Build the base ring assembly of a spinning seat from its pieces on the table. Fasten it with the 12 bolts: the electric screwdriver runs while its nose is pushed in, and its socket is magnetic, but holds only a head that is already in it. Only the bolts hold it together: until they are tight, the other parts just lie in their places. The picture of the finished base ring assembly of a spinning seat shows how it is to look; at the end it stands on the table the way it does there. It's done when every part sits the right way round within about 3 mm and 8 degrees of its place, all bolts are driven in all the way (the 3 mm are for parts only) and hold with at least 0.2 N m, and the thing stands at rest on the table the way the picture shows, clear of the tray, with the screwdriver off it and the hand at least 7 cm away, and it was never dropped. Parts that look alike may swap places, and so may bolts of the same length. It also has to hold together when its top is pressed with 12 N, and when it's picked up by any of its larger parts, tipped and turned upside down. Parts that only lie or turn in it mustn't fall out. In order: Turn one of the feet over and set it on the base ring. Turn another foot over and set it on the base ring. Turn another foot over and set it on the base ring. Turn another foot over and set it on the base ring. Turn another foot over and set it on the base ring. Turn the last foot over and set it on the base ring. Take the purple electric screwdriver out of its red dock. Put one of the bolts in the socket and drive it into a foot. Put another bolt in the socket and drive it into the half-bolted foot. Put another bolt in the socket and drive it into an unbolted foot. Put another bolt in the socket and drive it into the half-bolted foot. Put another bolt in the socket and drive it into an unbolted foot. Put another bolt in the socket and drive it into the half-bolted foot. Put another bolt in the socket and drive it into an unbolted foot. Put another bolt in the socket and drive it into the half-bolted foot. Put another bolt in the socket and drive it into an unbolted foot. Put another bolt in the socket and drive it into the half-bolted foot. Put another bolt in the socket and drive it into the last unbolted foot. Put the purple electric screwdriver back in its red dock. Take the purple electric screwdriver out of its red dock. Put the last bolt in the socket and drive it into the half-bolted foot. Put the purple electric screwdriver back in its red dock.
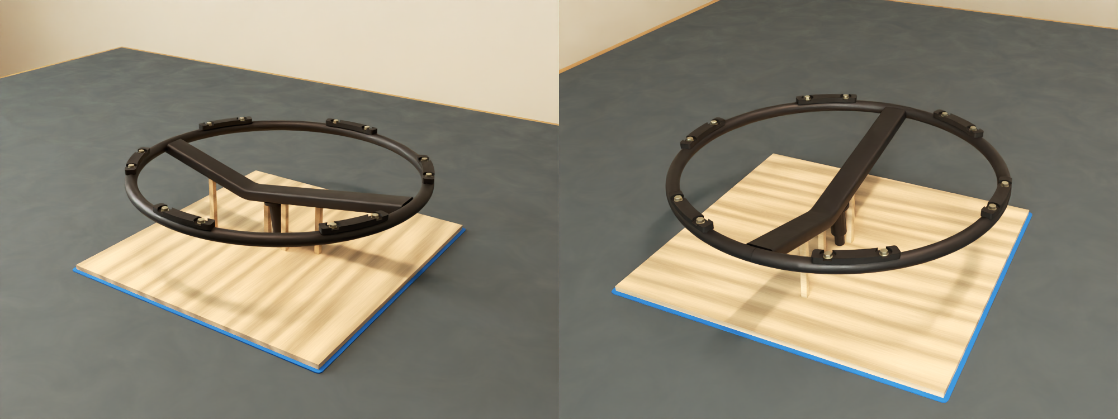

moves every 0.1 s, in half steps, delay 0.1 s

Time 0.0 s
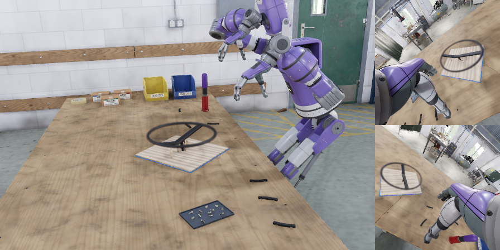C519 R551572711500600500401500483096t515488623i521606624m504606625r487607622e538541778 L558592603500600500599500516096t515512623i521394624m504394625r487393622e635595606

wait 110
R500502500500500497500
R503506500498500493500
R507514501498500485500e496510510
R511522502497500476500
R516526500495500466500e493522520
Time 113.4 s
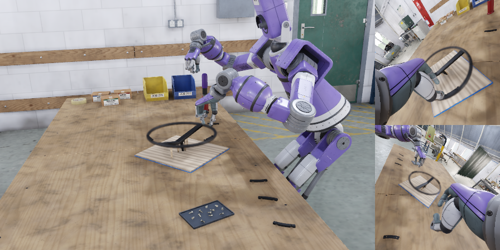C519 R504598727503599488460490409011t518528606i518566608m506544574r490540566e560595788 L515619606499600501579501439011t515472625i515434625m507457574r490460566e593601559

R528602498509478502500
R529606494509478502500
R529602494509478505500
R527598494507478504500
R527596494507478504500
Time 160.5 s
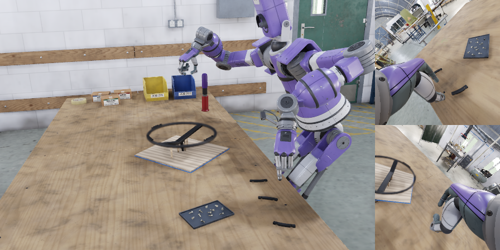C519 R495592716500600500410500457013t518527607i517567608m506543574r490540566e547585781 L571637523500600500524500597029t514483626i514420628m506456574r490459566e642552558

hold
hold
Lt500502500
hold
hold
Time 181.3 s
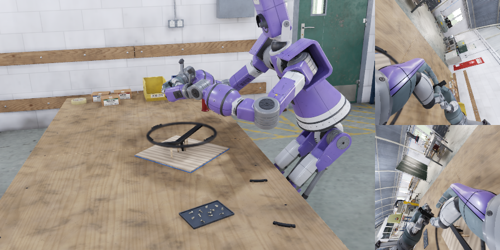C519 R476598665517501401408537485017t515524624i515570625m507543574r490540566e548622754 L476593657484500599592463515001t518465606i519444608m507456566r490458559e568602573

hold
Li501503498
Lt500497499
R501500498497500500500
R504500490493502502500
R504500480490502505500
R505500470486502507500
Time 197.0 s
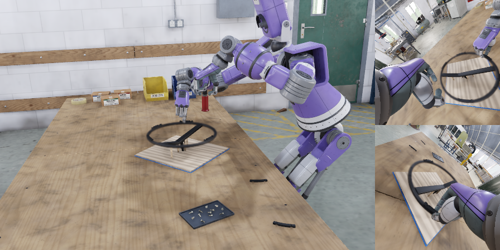C519 R489636668493600500491499400000t515536624i516558625m507544567r490541560e535609747 L513592602500600500599500488013t518473607i517433608m507456574r490460566e589573554

R500502500
hold
hold
R500502500
hold
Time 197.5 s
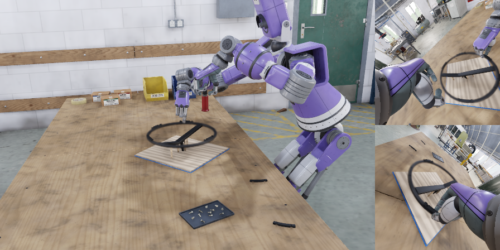C519 R489636668493600500491499400000t515536624i516558626m507544567r490541560e535609747 L513592602500600500599500488013t518473607i517433608m507456574r490460566e589573554

hold
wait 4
Rt500503499i500497499
Rt500501500i500499500
Rt500499500i500501500
Rt500498500i500502500
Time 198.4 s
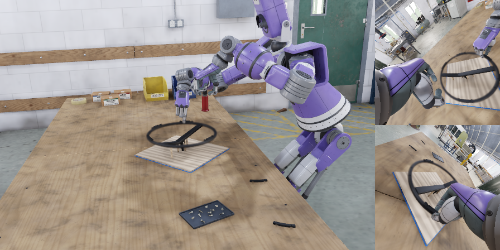C519 R489636668493600500491499400001t515535625i516559626m507544567r490541560e535609747 L513592602500600500599500488013t518473607i517433608m507456574r490460566e589573554

Rt500498500i500502500
Rt500497500i500503500
Rt500494500i499506500m500500502r500500502
Rt500495500m500499503r500499504
Rm500499504r500499505
Rm500499503
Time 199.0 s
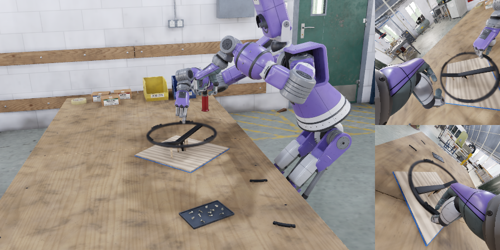C519 R489637668493600500491499400010t515529625i515564626m507543569r490541562e535609747 L513592602500600500599500488013t518473607i517433608m507456574r490460566e589573554

Rr500500502
Rm499500502
Rr500500501
Rm500501502
hold
Rm500501501
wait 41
Lt500499500i500501500
R500492500 Lt500498499i501502499m500500499
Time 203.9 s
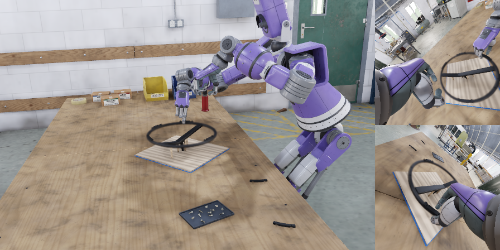C519 R489637668493600500491499400012t515528625i515566626m506543574r490540566e535609747 L513592602500600500599500488013t518473607i517433608m507456574r490460566e589573554

R501482498 L502500501t500499500i500501500m499500500
R500468500 L503500500
R500460500
R500448500
R500440500
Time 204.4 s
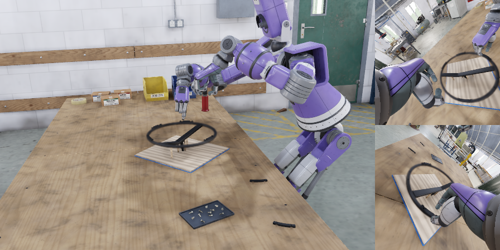C519 R489628668493600500491499400012t515528625i515566626m506543574r490540566e533606747 L513592602500600500599500488011t518472607i517434608m506456574r490460566e590573554

R499446502
R499458502
R500478500
hold
hold
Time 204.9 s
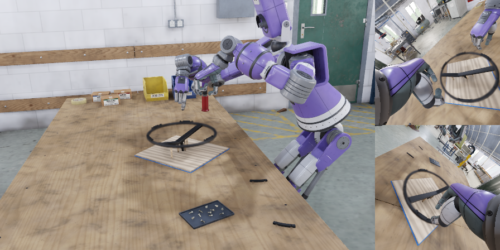C519 R489619668493600500491499400012t515528625i515566626m506543574r490540566e530602746 L513592602500600500599500488011t518472607i517434608m506456574r490460566e590573554

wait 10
B494500501
B486500502
B483500503
R504496501
B497503501
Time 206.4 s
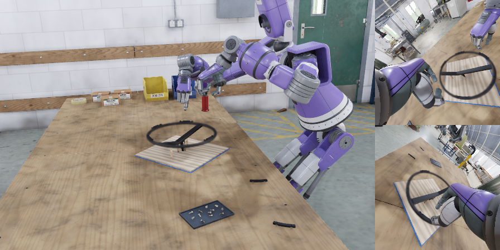C519 R494619668493600500492499400012t515528625i515566626m506543574r490540566e535602746 L519591603499600500599501488011t518472607i517434608m506456574r490460566e596573555

B501507500
B501513500
B501519500
B500525500
B500529500
